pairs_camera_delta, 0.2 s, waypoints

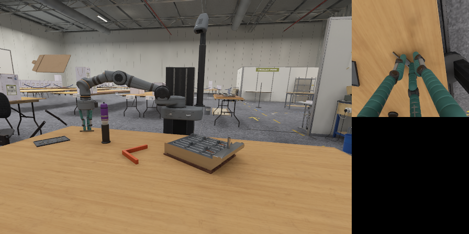R -602 80 1141, -3 98 19, -22 -19 96, 22. Base. Camera 1086, 2 -98 -19

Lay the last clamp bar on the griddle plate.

position x=+0 y=+0 z=+0 grip=-7
